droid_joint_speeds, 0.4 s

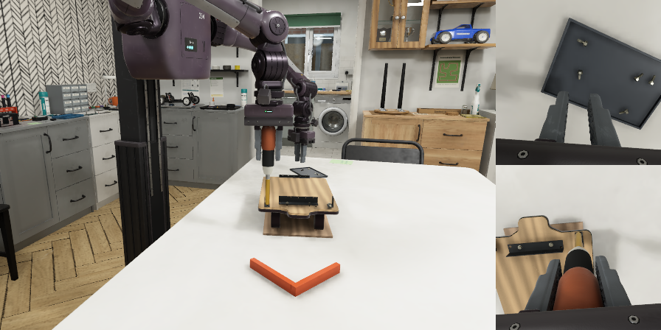R joints 107 46 -127 98 -64 8 32, 490 -261 207, 0 0 -100, -95 -32 0, 34. L joints 74 64 -112 95 -54 -10 1, 404 357 56, 0 0 -100, 88 -47 0, 20. Torso joints 818. Base. Camera 778 -1045 395, -39 89 -25, 92 40 1

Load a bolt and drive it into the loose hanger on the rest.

[0.06, 0.03, 0.02, 0.06, -0.06, 0.01, 0.01, 1.00, 0.00, 0.00, 0.00, 0.00, 0.00, 0.00, 0.00, 0.82, 0.001, 0.000, 0.000, 0.000]
